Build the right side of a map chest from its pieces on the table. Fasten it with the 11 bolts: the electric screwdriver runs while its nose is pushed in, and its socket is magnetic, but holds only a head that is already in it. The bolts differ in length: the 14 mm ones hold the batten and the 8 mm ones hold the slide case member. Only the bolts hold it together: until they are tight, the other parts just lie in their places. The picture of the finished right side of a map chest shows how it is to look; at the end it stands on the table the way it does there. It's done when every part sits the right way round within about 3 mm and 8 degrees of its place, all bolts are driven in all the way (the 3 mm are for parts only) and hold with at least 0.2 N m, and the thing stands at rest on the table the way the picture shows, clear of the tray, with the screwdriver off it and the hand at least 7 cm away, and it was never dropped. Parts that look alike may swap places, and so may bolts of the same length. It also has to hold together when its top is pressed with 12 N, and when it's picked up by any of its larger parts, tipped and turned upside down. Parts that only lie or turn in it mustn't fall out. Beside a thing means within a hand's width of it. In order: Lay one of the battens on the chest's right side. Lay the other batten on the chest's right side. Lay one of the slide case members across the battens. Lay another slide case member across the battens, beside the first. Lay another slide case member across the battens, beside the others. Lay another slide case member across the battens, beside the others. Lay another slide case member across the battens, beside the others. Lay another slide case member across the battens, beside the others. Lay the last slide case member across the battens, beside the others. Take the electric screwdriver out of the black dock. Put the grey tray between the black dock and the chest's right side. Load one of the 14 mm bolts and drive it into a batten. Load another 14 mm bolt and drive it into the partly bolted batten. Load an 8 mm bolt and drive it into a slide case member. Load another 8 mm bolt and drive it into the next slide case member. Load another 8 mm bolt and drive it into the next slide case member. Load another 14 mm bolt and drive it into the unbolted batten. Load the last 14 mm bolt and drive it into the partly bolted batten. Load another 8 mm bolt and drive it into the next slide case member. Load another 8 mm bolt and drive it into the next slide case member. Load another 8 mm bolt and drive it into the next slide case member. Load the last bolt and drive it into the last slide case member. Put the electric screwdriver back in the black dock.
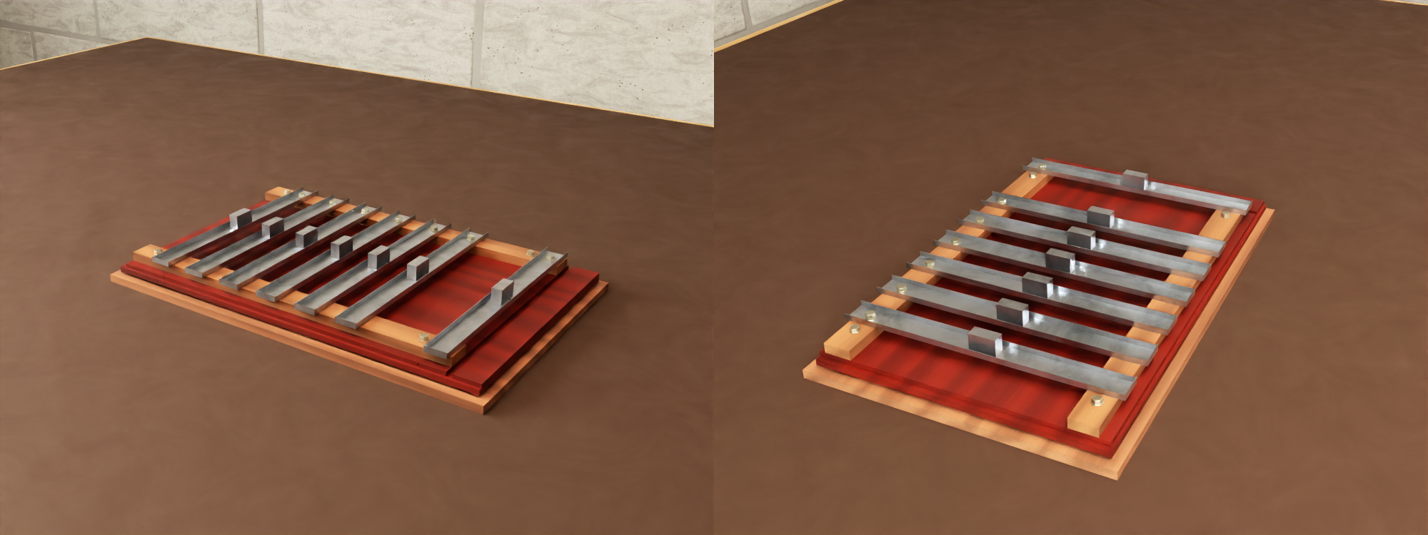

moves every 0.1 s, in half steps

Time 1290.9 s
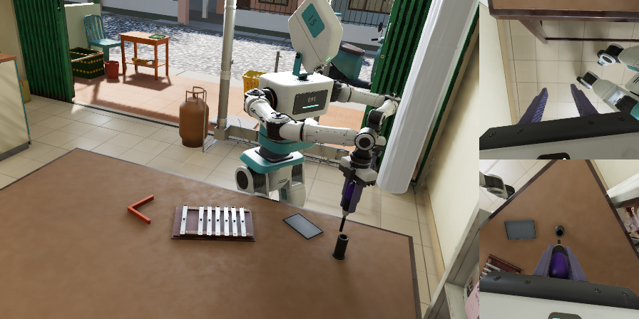C528 R614679518500600499544499410030e549622554 L668700633501600500402501518060e707635697

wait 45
R503500500
R512510505
R519522510
R522534510
R518542508
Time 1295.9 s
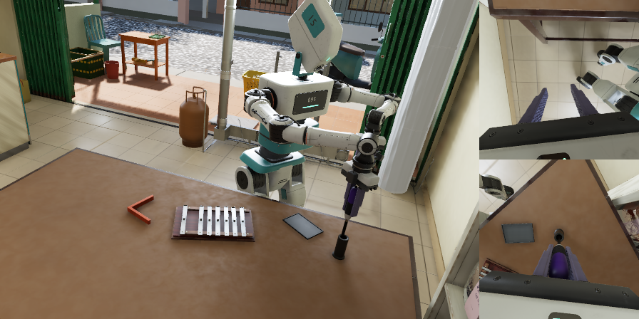C528 R618685520500600499544499410030e552624555 L668700634501600500402501518060e707635697

R510550505
R503552503
R501552502
R501552502
R501550502
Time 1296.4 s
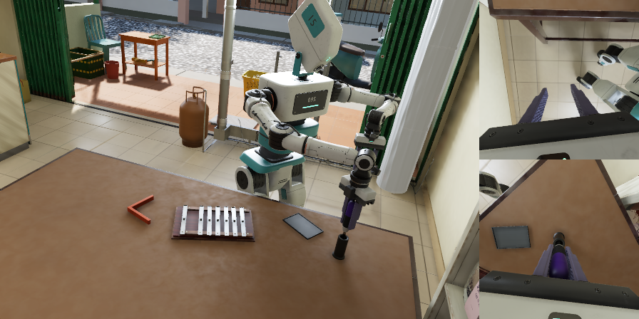C528 R619700521500600499544499410030e553631555 L668700633501600500402501518060e707635697

R500544503
R498532501
R499520498
R499516498
R500516500
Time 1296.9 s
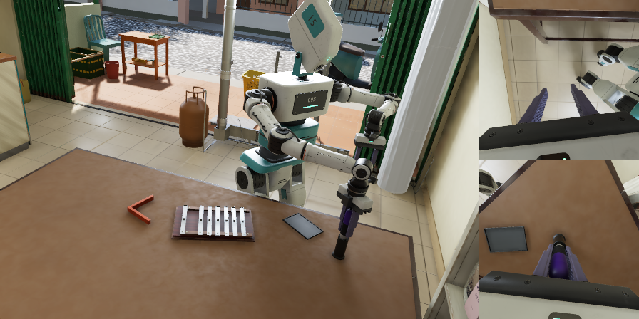C528 R619707521500600499544499410030e553635556 L668700633501600500402501518060e707635697

hold
hold
R497500500
hold
hold
R497502500501500502526
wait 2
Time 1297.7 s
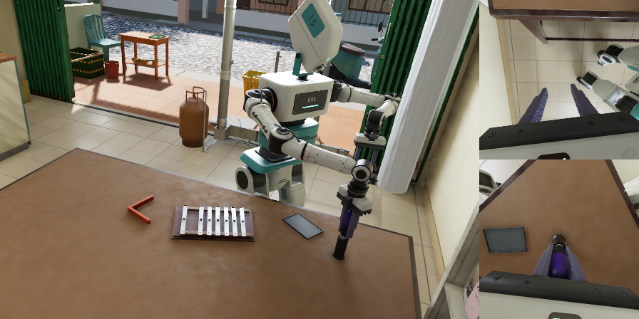C528 R619708521500600499544500410036e553636556 L668700634501600500402501518060e707635697

hold
hold
hold
hold
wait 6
R502494499
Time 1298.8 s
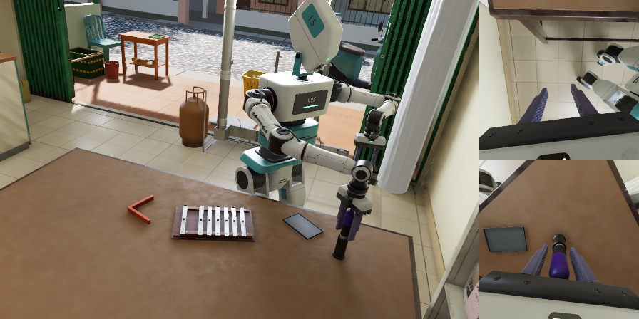C528 R619708521500600500544500410056e553636556 L668700634501600500402501518060e707635697

R502472499
R502448499
R501430502
R501420502
R500418500
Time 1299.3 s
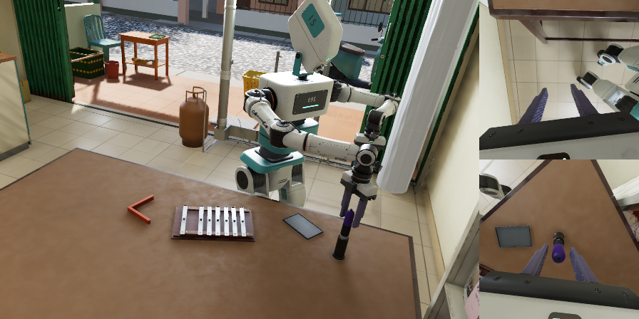C528 R619691521500600499544500410056e553629555 L668700634501600500402501518060e707635697

R500418500
R501422502
R501428502
R500444500
R499460498
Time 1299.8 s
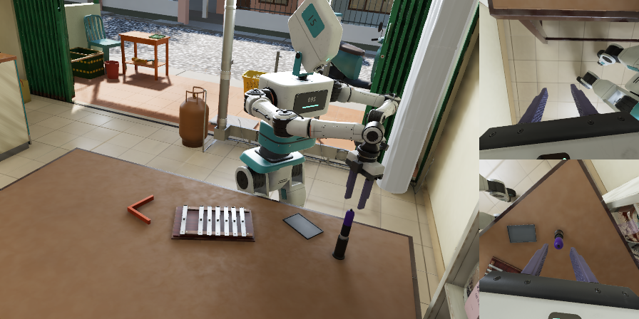C528 R620673521500600500544500410056e555619556 L668700634501600500402501518060e707635697

R500480500
R500494500
hold
hold
hold
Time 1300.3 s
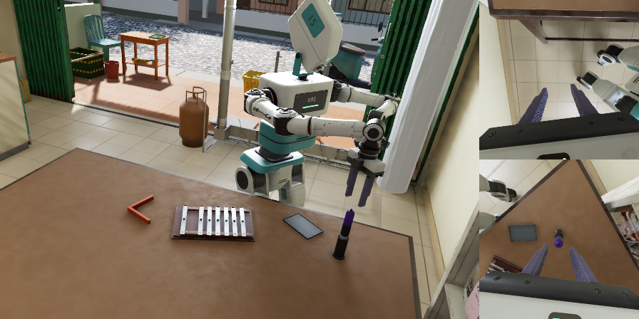C528 R620671521500600500544500410056e556617557 L668700634501600500402501518060e707635697

hold
hold
hold
hold
hold
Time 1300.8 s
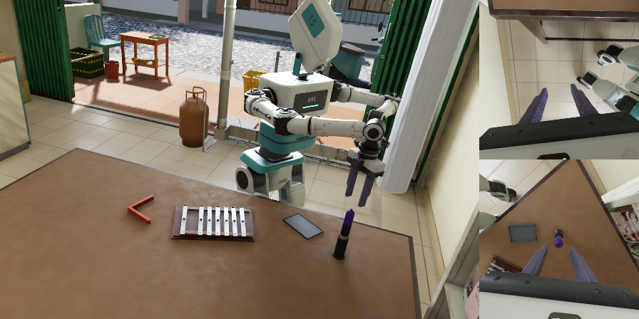C528 R620671521500600500544500410056e556617557 L668700634501600500402501518060e707635697

done
